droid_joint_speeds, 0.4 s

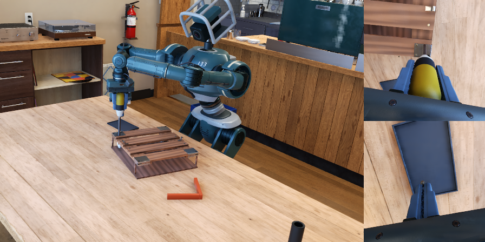R joints 91 72 -105 125 -95 73 -40, 353 -269 52, 1 10 -99, 100 6 2, 2. L joints 100 3 -89 55 -82 97 -60, 550 -1 213, 0 -1 -100, 93 -38 0, 35. Torso joints 312. Base. Camera 1506 1363 803, -65 -66 -36, -73 68 8

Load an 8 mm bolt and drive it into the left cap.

[-0.32, -0.04, 0.23, -0.30, 0.90, -0.76, -0.65, 1.00, 0.00, 0.00, 0.00, 0.00, 0.00, 0.00, 0.00, 1.00, 0.000, 0.000, 0.000, 0.000]
